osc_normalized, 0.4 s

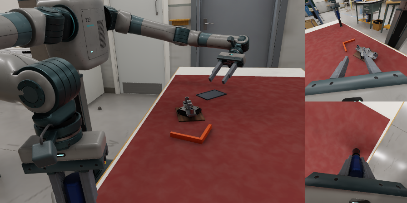R 434 -691 134, 1 1 -100, -96 -29 -1, 34. L 664 134 155, -43 -73 -53, -87 50 0, 60. Base. Camera 672 -957 488, -28 88 -38, 96 27 -6

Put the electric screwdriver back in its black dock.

[0.004, 0.005, -0.029, 0.000, 0.000, 0.000, 0.62, 0.000, 0.000, 0.000, 0.000, 0.000, 0.000, 0.06, 0.000, 0.000, 0.000]
